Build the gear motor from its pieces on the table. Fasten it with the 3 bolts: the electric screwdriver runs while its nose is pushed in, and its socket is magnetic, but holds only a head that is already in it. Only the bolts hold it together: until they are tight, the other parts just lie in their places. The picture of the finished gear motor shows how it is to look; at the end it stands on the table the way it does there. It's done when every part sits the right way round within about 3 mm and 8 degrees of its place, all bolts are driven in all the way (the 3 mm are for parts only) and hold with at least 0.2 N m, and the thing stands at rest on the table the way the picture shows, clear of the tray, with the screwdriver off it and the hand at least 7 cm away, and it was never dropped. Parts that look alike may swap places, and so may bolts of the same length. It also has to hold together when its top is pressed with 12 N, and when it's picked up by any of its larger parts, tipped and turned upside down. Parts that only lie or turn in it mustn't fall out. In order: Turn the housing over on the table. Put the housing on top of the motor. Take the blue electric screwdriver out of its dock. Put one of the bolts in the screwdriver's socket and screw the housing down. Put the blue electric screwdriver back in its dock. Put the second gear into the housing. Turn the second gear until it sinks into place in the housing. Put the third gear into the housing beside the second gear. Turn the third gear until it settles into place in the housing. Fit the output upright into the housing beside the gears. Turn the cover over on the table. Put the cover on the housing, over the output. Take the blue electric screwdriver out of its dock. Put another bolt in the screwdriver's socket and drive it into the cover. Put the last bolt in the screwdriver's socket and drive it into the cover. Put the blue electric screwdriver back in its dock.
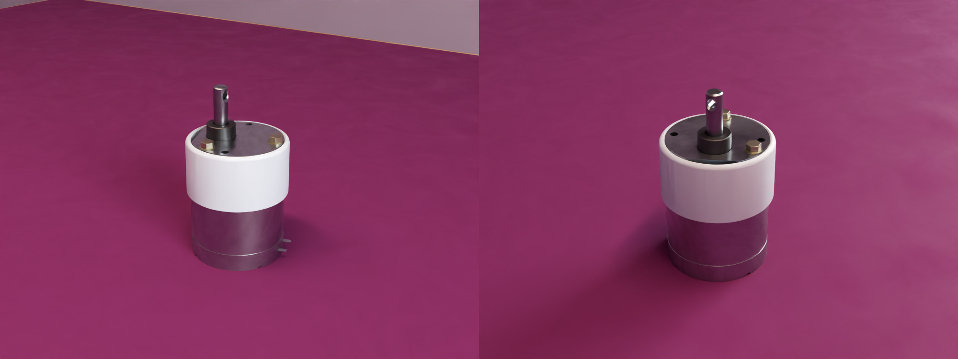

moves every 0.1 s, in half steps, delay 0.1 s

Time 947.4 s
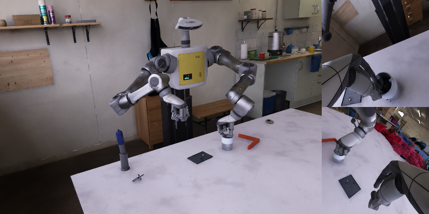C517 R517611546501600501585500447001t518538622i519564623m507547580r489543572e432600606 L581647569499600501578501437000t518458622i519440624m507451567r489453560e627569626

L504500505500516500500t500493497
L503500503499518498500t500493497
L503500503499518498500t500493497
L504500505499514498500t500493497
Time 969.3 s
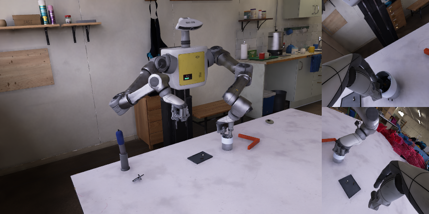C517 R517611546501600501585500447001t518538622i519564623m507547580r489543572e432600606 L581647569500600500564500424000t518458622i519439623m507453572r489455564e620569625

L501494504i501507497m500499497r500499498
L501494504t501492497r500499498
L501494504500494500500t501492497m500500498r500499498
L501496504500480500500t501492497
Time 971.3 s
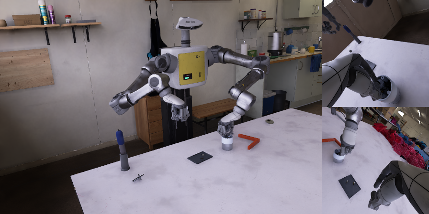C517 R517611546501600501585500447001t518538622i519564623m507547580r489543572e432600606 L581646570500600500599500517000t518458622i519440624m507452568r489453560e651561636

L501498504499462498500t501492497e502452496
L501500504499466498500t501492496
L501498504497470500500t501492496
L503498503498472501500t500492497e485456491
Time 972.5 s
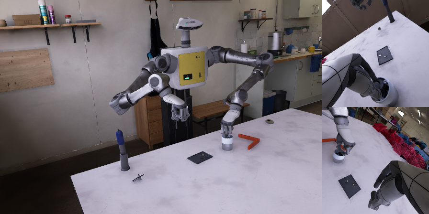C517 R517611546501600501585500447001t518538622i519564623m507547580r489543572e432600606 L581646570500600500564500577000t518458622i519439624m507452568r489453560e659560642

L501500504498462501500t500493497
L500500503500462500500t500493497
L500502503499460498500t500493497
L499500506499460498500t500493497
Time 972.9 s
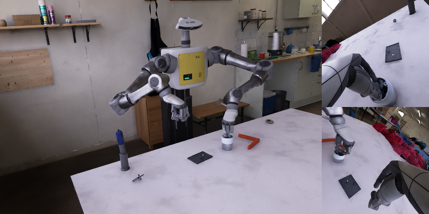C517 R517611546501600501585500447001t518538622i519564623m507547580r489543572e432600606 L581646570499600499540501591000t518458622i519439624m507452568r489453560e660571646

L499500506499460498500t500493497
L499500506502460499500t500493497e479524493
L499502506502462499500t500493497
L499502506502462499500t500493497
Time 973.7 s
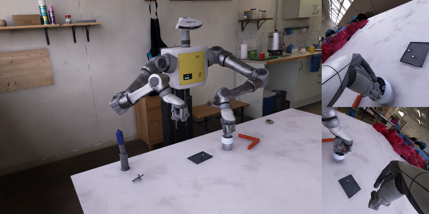C517 R517611546501600501585500447001t518538622i519564623m507547580r489543572e432600606 L581646570500600499485501599000t518458622i519440624m507452568r489453560e653583644

L498500504502460499500t500493497
L498502504502460499500t500493497
L498502504502460499500t500493497
L498502504502462499500t500493497e462516484
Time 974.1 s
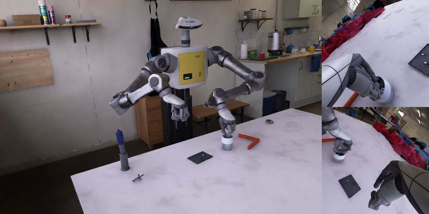C517 R517611546501600501585500447001t518538622i519564623m507547580r489543572e432600606 L581646570500600499458501591000t518458622i519440624m507452568r489453560e647587642

L498502504502462499500t500493497
L498500504502462499500t500493498
L498500504502466499500t500493498
L498500504502478499500t500493498
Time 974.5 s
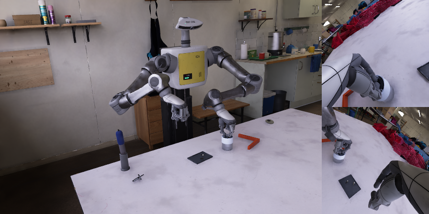C517 R517611546501600501585500447001t518538622i519564623m507547580r489543572e432600606 L581646570500600499435501576000t518458622i519440624m507452568r489453560e640591640

L498500504502490499500t500493497e485498491
L500500503502490499500t500493497e487490487
L500500503502486499500t500493497e486488486
L500500503502486499500t500493497e486488486
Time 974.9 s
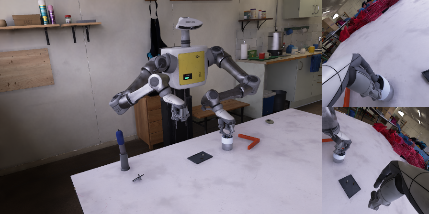C517 R517611546501600501585500447001t518538622i519564623m507547580r489543572e432600606 L581646570500600499426501567000t518458622i519440624m507452568r489453560e636592639

L500500503502492499500t500493497
L500500503502500499500t500493497
L500500503500508500500t500493497e503490497
L500500503500514500500t500493497
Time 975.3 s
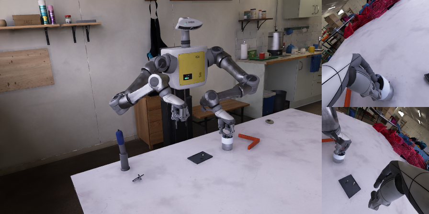C517 R517611546501600501585500447001t518538622i519564623m507547580r489543572e432600606 L581646570501600500422501562000t518458622i519440624m507452568r489453560e635590637

L500500503500518500500t500493497i502508496
L500500503500520500500t500493497
L500500503500518500500t500493497
L500500503500516500500t500493497
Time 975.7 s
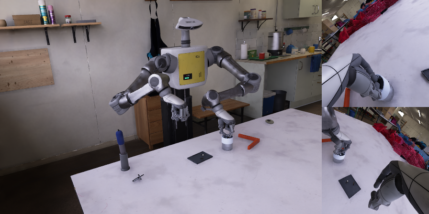C517 R517611546501600501585500447001t518538622i519564623m507547580r489543572e432600606 L581646570501600499429501571000t518458622i519440624m507452568r489453560e638588638

L498500501t500493497
L498500501500500500500t500493497
L498500501500492500500t500493497
L498500501500486500500t500493497
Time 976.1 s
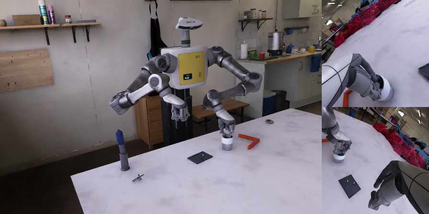C517 R517611546501600501585500447001t518538622i519564623m507547580r489543572e432600606 L581647570501600499434501575000t518458622i520440624m507452568r489453560e640587638

L498500501501482502500t500493497
L498500501500480500500t500493497
L500500503500482500500t500493497e481504492
L500500503500488500500t501493497
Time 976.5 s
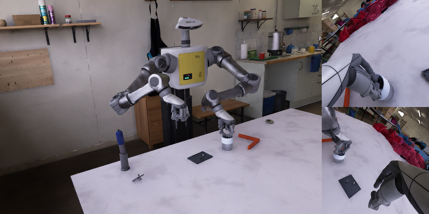C517 R517611546501600501585500447001t518538622i519564623m507547580r489543572e432600606 L581647570501600500426501567000t518458622i520440624m507452568r489453560e637589637

L498500501500494500500t501493497
L498500501500496500500t501493498
hold
Lt501493497
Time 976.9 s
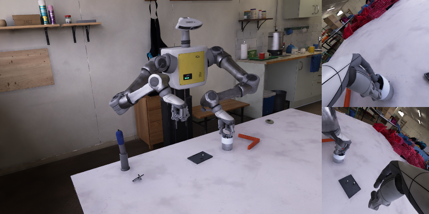C517 R517611546501600501585500447001t518538622i519564623m507547580r489543572e432600606 L581647570501600500422501563000t518458622i520440624m507452568r489453560e635589637

Lt501493497
Lt501493497
L500498503500504500500t501493497
L500498503500512500500t501493497
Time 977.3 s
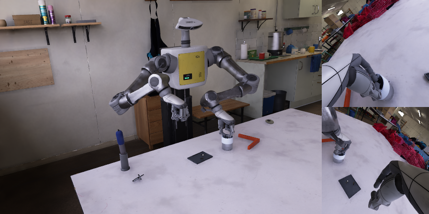C517 R517611546501600501585500447001t518538622i519564623m507547580r489543572e432600606 L581647570501600500422501563000t518458623i520440624m507452568r489453560e635589637

L500498503500514500500t501493497
Lt501493497
Lt501493497
Lt501493497
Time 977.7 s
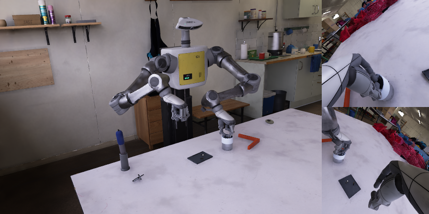C517 R517611546501600501585500447001t518538622i519564623m507547580r489543572e432600606 L581647570501600500427501568000t518458622i520440624m507452568r489453560e637589637

Lt501493497
hold
Lt500496499i500505498
Lt500499500i500501500
Lt500501500i500499500
hold
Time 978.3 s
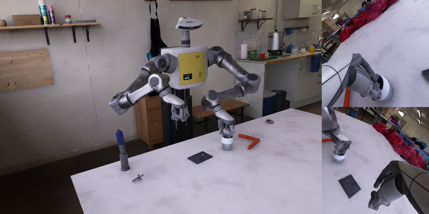C517 R517611546501600501585500447001t518538622i519564623m507547580r489543572e432600606 L581647570501600500427501568000t518458623i519439624m507452568r489453560e637589637

L501500502t500502500i500499500
Lt500502500i500498500
Lt499504500m500501505r500502504
Li499498500m500502508r500503507
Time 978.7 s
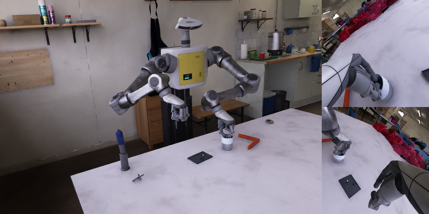C517 R517611546501600501585500447001t518538622i519564623m507547580r489543572e432600606 L581647570501600500427501568000t518459623i520438624m507452568r489453560e637589637

Lm500502508r500503507
Lm500500507r500501506
L501496502r500500504
L501490502r500500503
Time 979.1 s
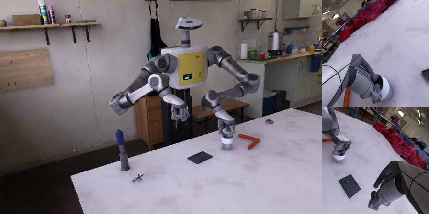C517 R517611546501600501585500447001t518538622i519564623m507547580r489543572e432600606 L581647570501600500427501568001t517463623i519436624m507454577r489457568e637589637

L503484503
L508480509m499500501
L511478514
L514482517
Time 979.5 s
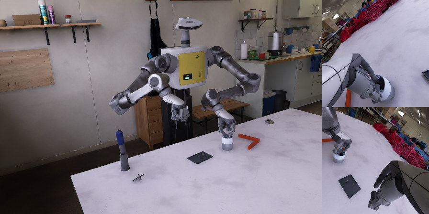C517 R517611546501600501585500447001t518538622i519564623m507547580r489543572e432600606 L581645571501600500427501568002t517463623i519436624m507453579r489457571e638588637

L511488517
hold
hold
hold
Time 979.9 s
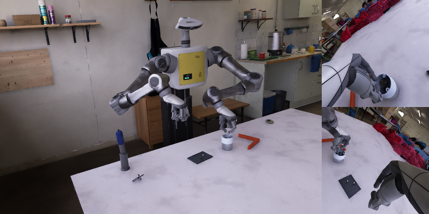C517 R517611546501600501585500447001t518538622i519564623m507547580r489543572e432600606 L583642573501600500427501568002t517463623i519436624m506453580r489457571e641587639

hold
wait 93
Rt500499501i500502502
Rt498492506i498511508
Rt495476513i497528513
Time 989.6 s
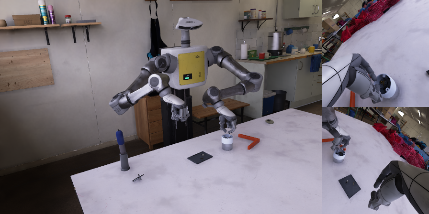C517 R517611546501600501585500447002t518538622i519564624m507547580r489543572e432600606 L583642573501600500427501568002t517463623i519436624m506453580r489457571e641587639

Rt493461511i498541509
Rt494462505i500536503
Rt496473498i501521498
hold
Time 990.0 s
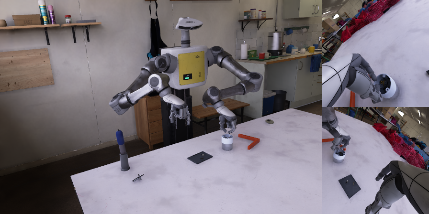C517 R517611546501600501585500447057t511502636i516605636m507547580r489543572e432600606 L583642573501600500427501568002t517463623i519436624m506453580r489457571e641587639

hold
hold
hold
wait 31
L503492503
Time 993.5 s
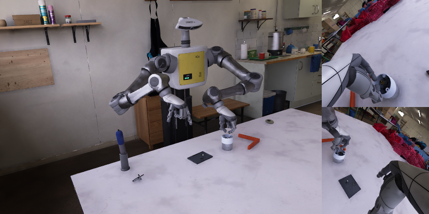C517 R517611546501600501585500447074t509490633i517612634m507547580r489543572e432600606 L583642573501600500427501568002t517463623i519436624m506453580r489457571e641587639

L503486503
L503482503e503486495
L500480503
L498480501
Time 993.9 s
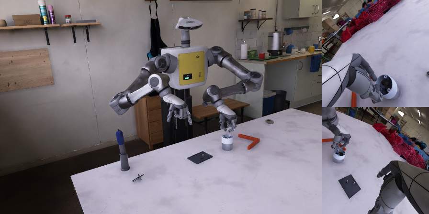C517 R517611546501600501585500447074t509490633i517612634m507547580r489543572e432600606 L584640573501600500427501568002t517463623i519436624m506453580r489457571e641586638

L500482500
L501488502
hold
hold
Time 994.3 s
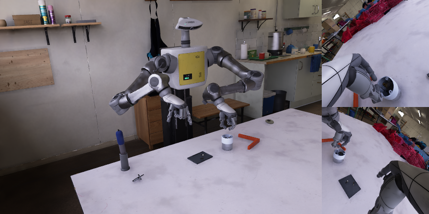C517 R517611546501600501585500447074t509490633i517612634m507547580r489543572e432600606 L584637573501600500427501568002t517463623i519436624m506453580r489457571e641584638

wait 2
B500499500
B500492500
B500478500
B499463499
B499453499
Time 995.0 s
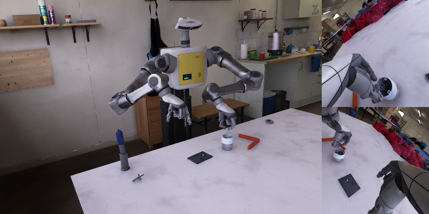C517 R515611545500600501585500447074t509490633i517612634m507547580r489543572e429600604 L581637572500600500427501568002t517463623i519436624m506453580r489457571e638584636

B499450499
B499452499
B499461499
B499474499
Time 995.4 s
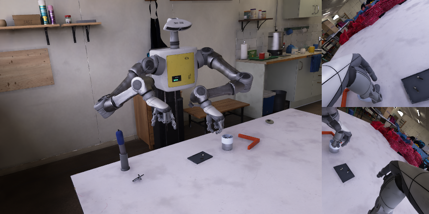C517 R494612535501600501585500447074t509490633i517612634m507547580r489543572e411600596 L561637562501600500427501568002t517463623i519436624m506453580r489457571e620584627

hold
hold
hold
hold
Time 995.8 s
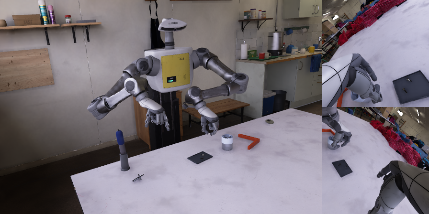C517 R489611533501600501585500447074t509490633i517612634m507547580r489543572e405600593 L556637560501600500427501568002t517463623i519436624m506453580r489457571e615584624

R494500499500502500500
hold
hold
hold
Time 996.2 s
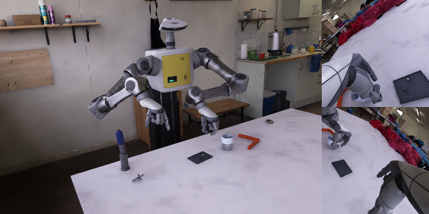C517 R489611533501600501584500446074t509490633i517612634m507547580r489543572e405600593 L556637559501600500427501568002t517463623i519436624m506453580r489457571e614584624

hold
hold
hold
hold
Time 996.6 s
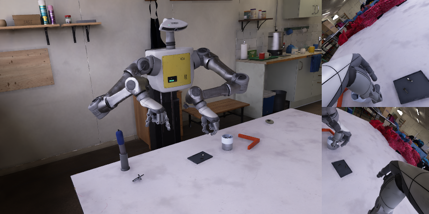C517 R489611533501600501584500446074t509490633i517612634m507547580r489543572e405600593 L556637560501600500427501568002t517463623i519436624m506453580r489457571e614584624

Rt500502501i500499501
R500500500
R497502497500498500500
R492508491500496500500t501504501i500498501
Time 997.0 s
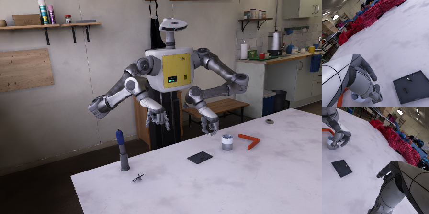C517 R489611533501600501584500446072t509491633i517610635m507547580r489543572e405600593 L556637560501600500427501568002t517463623i519436624m506453580r489457571e614584624

R489514486500492500500t500505501i500496501r500500499
R484522480500490500500t500515503i500486503m500500497r500500497
R480528475500488500500t501530502i501471503m500500496
R479530471498488501500t501529501i501472502r500500497
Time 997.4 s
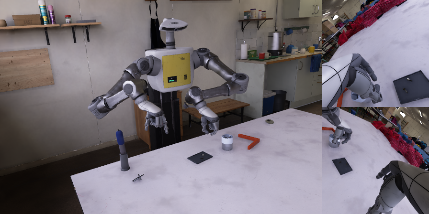C517 R487615529501600501587500451062t510497635i517605636m507547580r489543570e405600593 L556637560501600500427501568002t517463623i519436624m506453580r489457571e614584624

R479530468498486501500t500532497i501469498m500500497r500500497
R480530465499486498500t499516497i501486498m500500497r500500497
R478530466499486498500t499492498i499509497m500500502r500500504
R476530468498486501500t500499499i499501498m500499504
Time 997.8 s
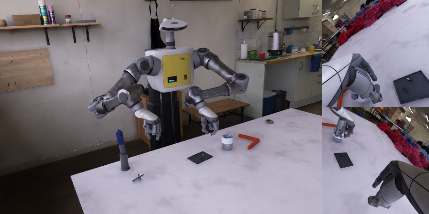C517 R482622522500600501591500460009t516532635i518568637m507547575r489543566e405600593 L556637560501600500427501568002t517463623i519436624m506453580r489457571e614584624

R476530470498486501500i499499499
R478530469500488500500t500503500i499496500m500501503
R478530469500488500500m500501502
R479530468498486501500t499495500i499505500
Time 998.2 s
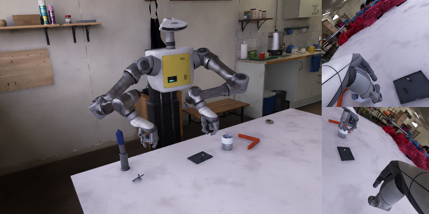C517 R477629515500600502595500469013t515530634i517571636m507546579r489543571e406599591 L556637560501600500427501568002t517463623i519436624m506453580r489457571e614584624

R481530469498486501500t500499500i500501500
R479530471500488500500t500502500i500498500
R478528469500488500500t500502500i500498500
R478530469498486501500t501504500i500495500
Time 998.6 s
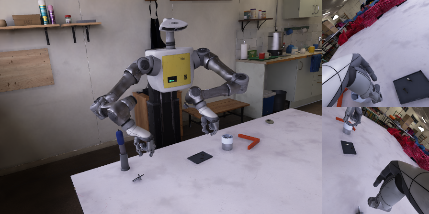C517 R473636508500600502598500478017t515527634i516574636m507547580r489543571e410599588 L556637560501600500427501568002t517463623i519436624m506453580r489457571e614584624

R479528471497486500500t500504499i500495499
R476528470498488501500t501513497i502486496m500500498r500500498
R476528470498488501500t503524492i504477491m500500496r500500497
R479526471498488501500t502526491i504475490r500500497
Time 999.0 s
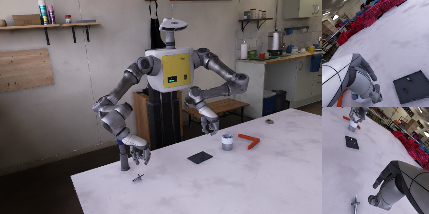C517 R468642501500600502599500488007t516533634i517567635m507547580r489543571e414598583 L556637560501600500427501568002t517463623i519436624m506453580r489457571e614584624

R483524475498490501500t501517493i502485494m500500496r500500497
R486516483498492501500t500511496i502490497m500500497r500500497
R492508491498494501500t498489503i498512504m499500502r500500503
R497502497i498512504m499500502
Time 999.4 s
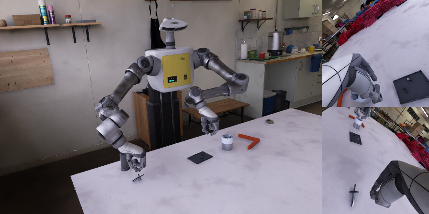C517 R464648495500600502600500496000t518545631i518556632m507547575r489544567e420597579 L556637559501600500427501568002t517463623i519436624m506453580r489457571e614584624

Rt498490503
R500498503m500500502
Rm500500502
Rm500500502
